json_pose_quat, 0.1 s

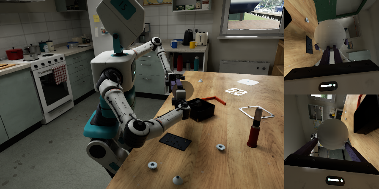R 399 -9 209, 0 100 0, 0 0 -100, 120. L 385 11 208, 5 -100 1, -2 1 100, 15. Base. Camera 283 -1089 650, -8 92 -39, 100 7 -5
{"right": {"position": [0.399, -0.009, 0.209], "rotation": [0.706, -0.708, -0.001, -0.001], "gripper": 0.120}, "left": {"position": [0.385, 0.011, 0.208], "rotation": [0.709, 0.705, 0.009, 0.025], "gripper": 0.015}, "base": [0.000, 0.000, 0.000]}

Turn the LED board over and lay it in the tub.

{"right": {"position": [0.399, -0.009, 0.210], "rotation": [0.707, -0.708, -0.001, -0.001], "gripper": 0.128}, "left": {"position": [0.384, 0.011, 0.208], "rotation": [0.708, 0.706, 0.008, 0.025], "gripper": 0.000}}
